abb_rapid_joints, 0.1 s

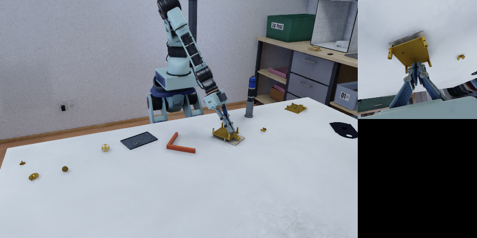R joints 34 43 36 125 12 -12 -50, 565 53 52, 53 25 -81, -43 90 0, 2. Torso joints 314. Base. Camera 1584 -582 663, -85 32 -43, 35 94 -1
MoveAbsJ [33.6,42.9,35.9,124.8,12.3,-12.3,-50.5], vmax, fine, tool0;
g_MoveTo 1.7;
Set_torso [314.4];
Set_base [0.0,0.0,0.0];

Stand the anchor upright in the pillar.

MoveAbsJ [33.5,43.5,35.8,124.7,12.1,-12.8,-50.6], vmax, fine, tool0;
g_MoveTo 0.0;
Set_base [0.0,-0.1,0.0];
